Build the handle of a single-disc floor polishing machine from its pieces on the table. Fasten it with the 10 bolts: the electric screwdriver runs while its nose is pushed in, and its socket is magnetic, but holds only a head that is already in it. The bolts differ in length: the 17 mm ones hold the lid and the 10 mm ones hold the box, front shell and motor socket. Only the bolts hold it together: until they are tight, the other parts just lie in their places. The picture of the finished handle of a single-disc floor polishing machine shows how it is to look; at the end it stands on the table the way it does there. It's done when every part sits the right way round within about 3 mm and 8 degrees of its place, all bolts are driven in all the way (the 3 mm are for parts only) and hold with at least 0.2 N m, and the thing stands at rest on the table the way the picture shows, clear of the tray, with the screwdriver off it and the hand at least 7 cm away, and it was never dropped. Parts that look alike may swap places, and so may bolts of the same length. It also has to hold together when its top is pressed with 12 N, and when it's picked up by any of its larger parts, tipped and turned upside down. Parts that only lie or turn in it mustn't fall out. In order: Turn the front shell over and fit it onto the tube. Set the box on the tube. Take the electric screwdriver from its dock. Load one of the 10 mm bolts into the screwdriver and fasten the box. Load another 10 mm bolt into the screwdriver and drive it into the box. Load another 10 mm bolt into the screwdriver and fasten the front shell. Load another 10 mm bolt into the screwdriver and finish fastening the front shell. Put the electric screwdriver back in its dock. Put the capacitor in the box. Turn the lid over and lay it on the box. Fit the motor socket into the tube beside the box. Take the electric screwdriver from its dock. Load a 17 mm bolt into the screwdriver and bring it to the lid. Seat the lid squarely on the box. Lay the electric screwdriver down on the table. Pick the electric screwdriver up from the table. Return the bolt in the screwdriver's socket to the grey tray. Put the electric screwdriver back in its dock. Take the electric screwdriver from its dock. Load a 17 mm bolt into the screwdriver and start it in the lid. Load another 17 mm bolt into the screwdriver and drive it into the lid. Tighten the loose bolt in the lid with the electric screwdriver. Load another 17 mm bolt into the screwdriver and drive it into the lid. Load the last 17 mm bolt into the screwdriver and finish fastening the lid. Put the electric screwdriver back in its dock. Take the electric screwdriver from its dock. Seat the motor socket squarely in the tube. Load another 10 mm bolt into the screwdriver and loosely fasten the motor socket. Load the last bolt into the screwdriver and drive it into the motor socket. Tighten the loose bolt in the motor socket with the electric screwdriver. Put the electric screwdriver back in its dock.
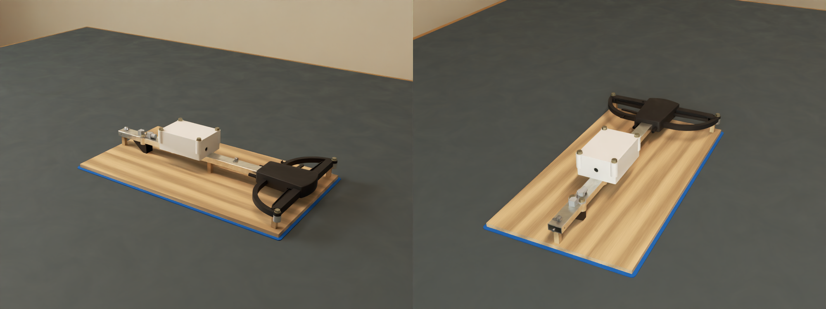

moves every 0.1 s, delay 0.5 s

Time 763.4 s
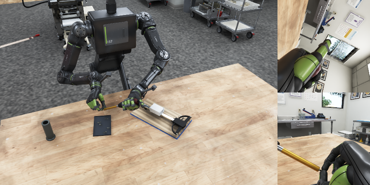C538 R453703465546566441458457420000t519540606i519553607m507545563r490543556l478542551e380708552 L487667450460423451485453587000t567405580i521457581m505463574r489464572l471451578e537674558

hold
Lr500500497l500501498
hold
hold
hold
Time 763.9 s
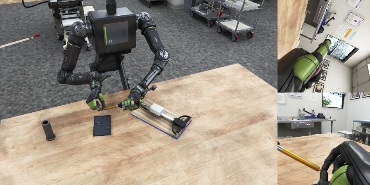C538 R453702465546566441458457420000t518540606i519553607m507545563r490543556l478542551e380708552 L487667450460423451485453587000t567406580i521457580m505463574r489464572l471452578e537674558

hold
Lr500500497
hold
hold
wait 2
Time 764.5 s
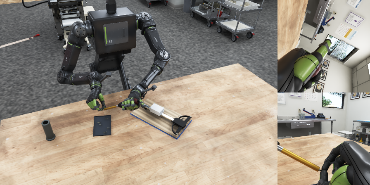C538 R453703465546566441458457420000t518540606i519553607m507545563r490543556l478542551e380708552 L487667450460423451485453587000t567406580i521457580m505463574r489465572l471452577e537674558

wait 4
Ri500497499
hold
Rt500504497
hold
hold
Lm500500495
hold
hold
Li500501496
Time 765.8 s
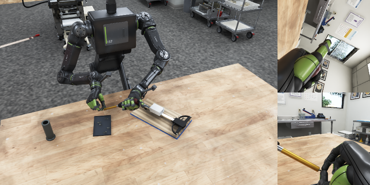C538 R453703465546566441458457420000t517540606i519553607m507545563r490543556l478542551e380708552 L487667450460423451485453587000t567406580i521457580m505463574r489465572l471452577e537674558

hold
Lr500500497
hold
hold
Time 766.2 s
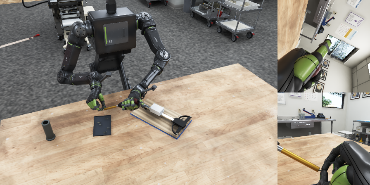C538 R453703465546566441458457420000t517540606i519553607m507545563r490543556l478542551e380708552 L487667450460423451485453587000t567406580i521457580m505464573r489465571l471452577e537674558

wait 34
Rt501504497
hold
hold
Rt501504498
hold
hold
hold
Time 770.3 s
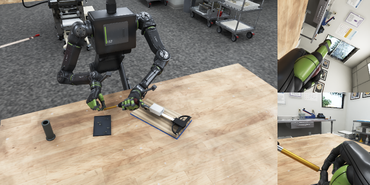C538 R453703465546566441458457420000t518540605i519553607m507545563r490543556l478542551e380708552 L487667450460423451485453587000t567406580i521458580m505464573r489465571l471452577e537674558

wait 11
R500500501t500502499i500499499
Rt500501500i500499500 L502497501
Rt500498500i500502500 L503496501
R499499502t500496500i499504500 L504495500r500500497
R499500502t500495500e497498498 L505495501
Rt500497500 L507494502500500498500
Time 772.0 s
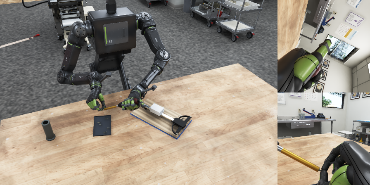C538 R453703465546566441458457420000t518540606i519553607m507545563r490543556l478542551e380708552 L487667450460423451485453587000t567406580i521458580m505464573r489465571l471452577e537674558

R501498502500500501500i500502500m500499505r500500503l500499501 L510494505500499495500l500501499
R506496504501500502500i500502500m500499506r500498506l501498505 L514494511499499490500
R515492507502499504500m500500506r500499504l500498504 L519494516499498486500e529491512
R525489510503498506500t500500501m499500506r500498505l500500504 L522494520499498483500
